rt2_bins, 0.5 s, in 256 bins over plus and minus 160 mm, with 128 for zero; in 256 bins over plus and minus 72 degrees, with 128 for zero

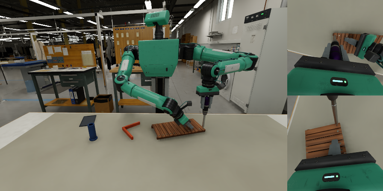R 534 241 37, -24 63 -74, 93 36 0, 0. L 523 314 173, 0 0 -100, 28 -96 0, 29. Base. Camera 1316 118 515, -92 -20 -33, -19 98 -4

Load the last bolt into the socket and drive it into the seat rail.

0 128 128 128 128 128 128 251 128 128 129 128 128 128 254 128 128 128
